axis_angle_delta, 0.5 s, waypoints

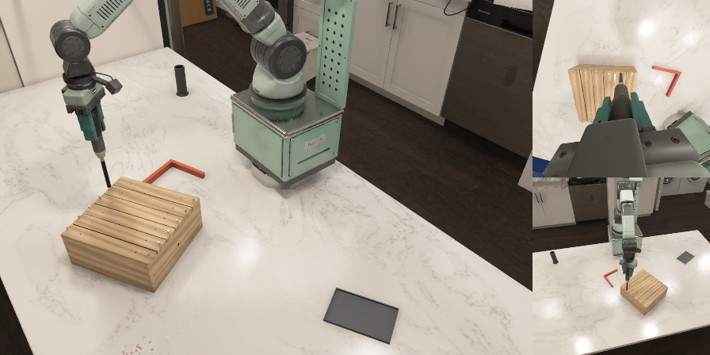R 497 -109 285, -1 1 -100, -73 -69 0, 34. Camera 762 914 913, -48 -62 -62, -79 61 0

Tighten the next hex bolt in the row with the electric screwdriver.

position: 0.0 0.0 -0.7; rotation: -0.30 0.08 -0.95 0.2; gripper: 0.0
